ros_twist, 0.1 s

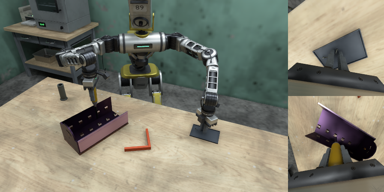R 464 -295 209, 0 0 -100, 99 -17 0, 31. L 576 274 15, 0 0 -100, 94 34 0, 13. Base. Camera 1357 -155 824, -81 11 -58, 13 99 1

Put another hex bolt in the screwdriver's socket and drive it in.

right_twist: {linear: {x: 0.000, y: 0.000, z: 0.000}, angular: {x: 0.00, y: 0.00, z: 0.00}}
right_gripper: {position: 0.000}
left_twist: {linear: {x: 0.000, y: 0.000, z: 0.000}, angular: {x: 0.00, y: 0.00, z: 0.00}}
left_gripper: {position: 0.013}
cmd_vel: {linear: {x: 0.000, y: 0.000}, angular: {z: 0.00}}
